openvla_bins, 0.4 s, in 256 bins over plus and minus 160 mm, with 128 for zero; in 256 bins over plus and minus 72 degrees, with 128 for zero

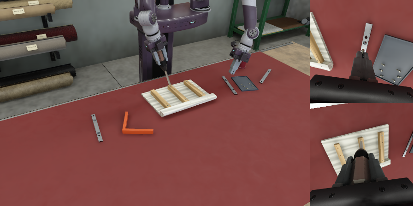R 33 -210 1318, 30 72 63, 83 -52 20, 33. L 423 -174 1484, -36 86 36, 91 24 33, 2. Base. Camera 1543, 1 -81 -58

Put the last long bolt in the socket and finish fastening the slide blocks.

153 97 110 130 131 124 1 103 129 113 145 66 112 8 128 128 128
